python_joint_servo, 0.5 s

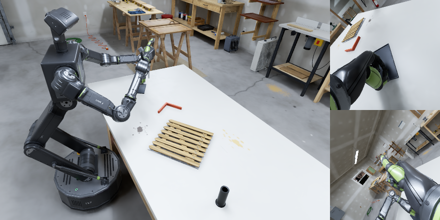R joints 53 15 -39 101 79 -31 66, 493 108 441, -27 96 11, 96 25 15, 0, tips 66 95 79, 22 35 64, 6 32 58, -11 29 52, -27 35 68. L joints 45 40 -29 50 84 -98 -101, 484 368 9, -4 0 -100, 12 99 -1, 0, tips 18 -39 105, 19 -53 107, 6 -44 69, -10 -41 61, -22 -40 55. Torso joints 397. Base. Camera 285 -1256 942, 21 78 -59, 97 -23 4
right.servo_j([0.918, 0.263, -0.677, 1.762, 1.371, -0.533, 1.158])
right.gripper.move(0.000)
right.move_thumb(0.066, 0.095, 0.079)
right.move_index(0.022, 0.035, 0.064)
right.move_middle(0.006, 0.032, 0.058)
right.move_ring(-0.011, 0.029, 0.052)
right.move_little(-0.027, 0.035, 0.068)
left.servo_j([0.787, 0.701, -0.508, 0.871, 1.461, -1.713, -1.770])
left.gripper.move(0.000)
left.move_thumb(0.018, -0.039, 0.105)
left.move_index(0.019, -0.053, 0.107)
left.move_middle(0.006, -0.044, 0.069)
left.move_ring(-0.010, -0.041, 0.061)
left.move_little(-0.022, -0.040, 0.055)
torso.move(0.397)
base.move(0.000, 0.000, 0.000)

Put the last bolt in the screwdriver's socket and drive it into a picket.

right.servo_j([0.921, 0.264, -0.678, 1.763, 1.368, -0.537, 1.161])
right.move_thumb(0.065, 0.095, 0.079)
right.move_index(0.022, 0.037, 0.061)
right.move_middle(0.005, 0.036, 0.056)
right.move_ring(-0.012, 0.031, 0.049)
right.move_little(-0.027, 0.036, 0.065)
left.servo_j([0.680, 0.758, -0.463, 1.090, 1.456, -1.610, -1.648])
left.move_thumb(0.018, -0.040, 0.105)
left.move_index(0.019, -0.051, 0.106)
left.move_little(-0.021, -0.040, 0.055)
